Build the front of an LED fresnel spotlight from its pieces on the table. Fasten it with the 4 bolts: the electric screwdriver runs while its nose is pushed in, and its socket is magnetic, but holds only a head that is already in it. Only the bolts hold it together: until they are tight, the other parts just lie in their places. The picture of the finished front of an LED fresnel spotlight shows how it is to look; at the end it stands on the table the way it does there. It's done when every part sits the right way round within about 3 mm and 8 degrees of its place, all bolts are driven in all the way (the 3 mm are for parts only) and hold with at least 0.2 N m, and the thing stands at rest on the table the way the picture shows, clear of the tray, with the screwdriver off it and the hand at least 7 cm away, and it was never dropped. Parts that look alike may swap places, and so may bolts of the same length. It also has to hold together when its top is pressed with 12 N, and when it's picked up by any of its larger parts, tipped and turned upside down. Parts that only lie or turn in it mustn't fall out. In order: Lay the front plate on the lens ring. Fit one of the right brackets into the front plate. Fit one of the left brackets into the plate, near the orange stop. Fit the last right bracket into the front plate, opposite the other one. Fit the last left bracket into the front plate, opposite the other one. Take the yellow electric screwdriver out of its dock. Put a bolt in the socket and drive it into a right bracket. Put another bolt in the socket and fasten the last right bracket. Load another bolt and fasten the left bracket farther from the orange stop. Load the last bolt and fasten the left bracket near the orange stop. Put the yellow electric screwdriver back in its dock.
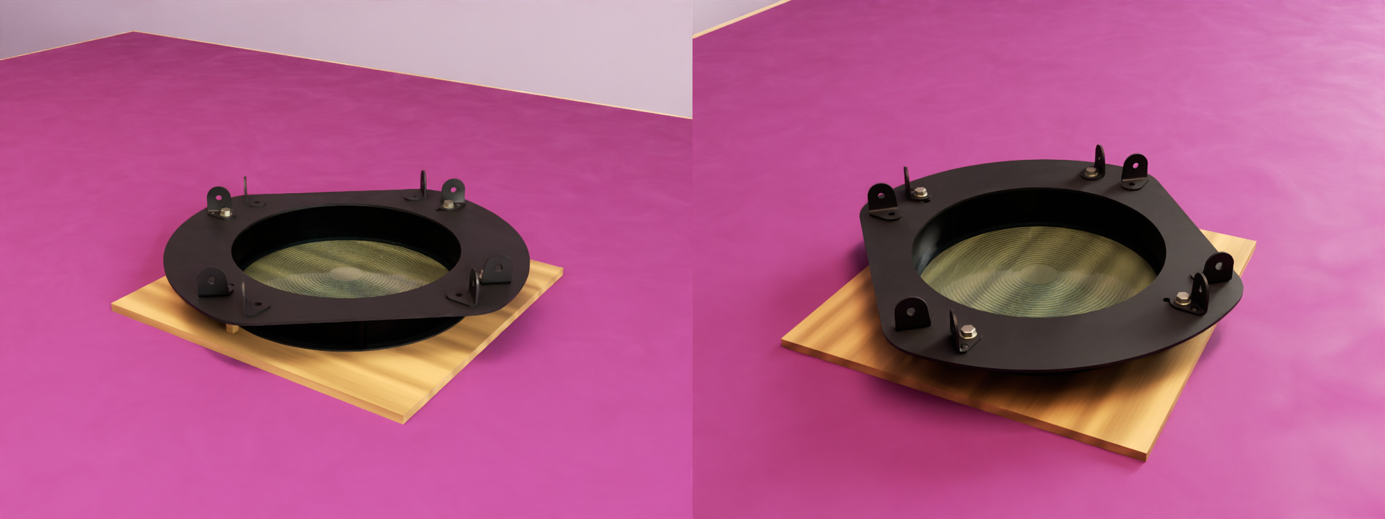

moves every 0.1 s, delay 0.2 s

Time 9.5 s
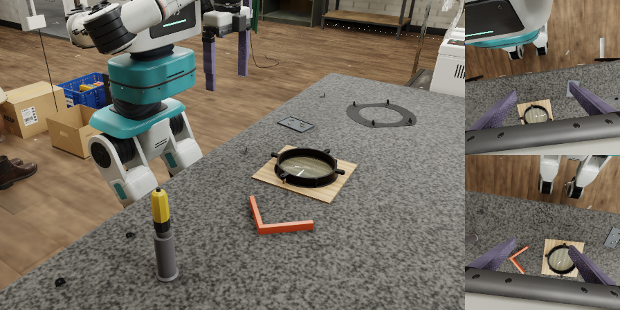C529 R494589500499600501556500583128e435548460 L498575568499600502556499583128e538530627

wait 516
R501500501 L500500501 B500500504
R503500503500499500500 L501500503500499500500 B500500511
R506500505500498500500 L501500506500498500500 B500500519
R509500507500497500500 L502500508500497500500 B500500526
R509500509500497500500 L502500508500497500500 B500500533
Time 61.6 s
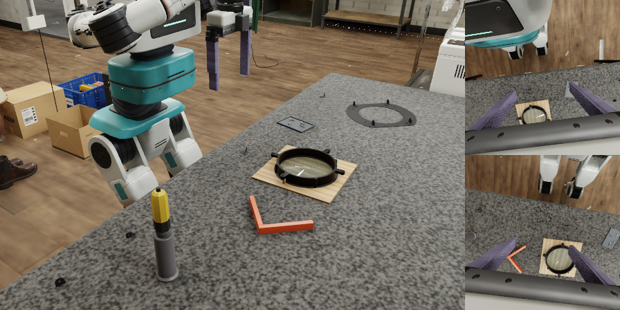C529 R498589503499600501552500585128e441548461 L499575572499600502552499585128e537530632

R508500509500497500500 L501500508500497500500 B500500540
R508500509500497500500 L500500509500497500500 B500500546
R508500509500497500500 L500500509500497500500 B500500552
R507500509500497500500 L500500508500497500500 B500500558
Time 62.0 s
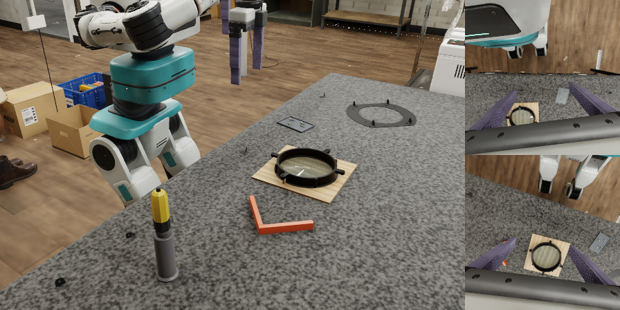C529 R510589517499600501538500593128e459547467 L500575584499600501538499593128e530530648

R506500509500497499500 L500500507500497500500 B500500563
R505500509500497499500 L499500507500497500500 B500500567
R504499508500498500500 L499500506 B500500572
R503500507500498500500 L499500505500498500500 B500500575
